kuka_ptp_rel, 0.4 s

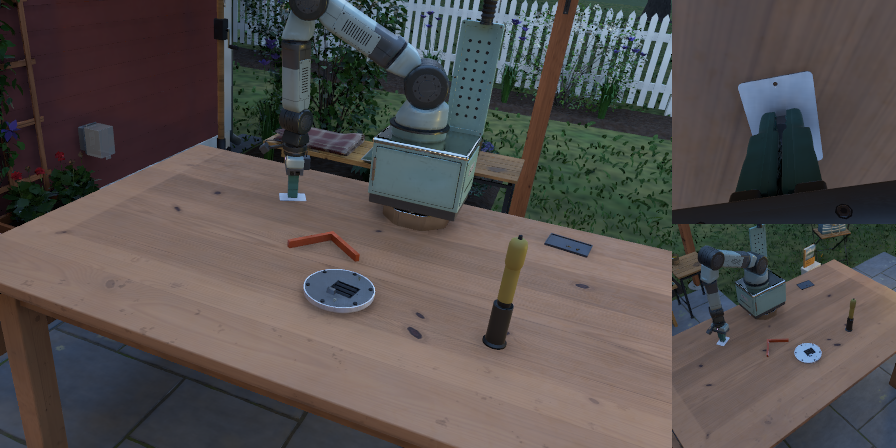R joints 73 54 -4 128 -60 -4 -135, 77 -363 16, 0 0 -100, -87 -50 0, 7. Camera 1514 310 696, -84 -31 -44, -38 92 8

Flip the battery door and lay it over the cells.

PTP_REL {A1 2.74, A2 -2.71, A3 3.24, A4 1.07, A5 -1.10, A6 3.08, A7 0.28}
GRIP(0.2)
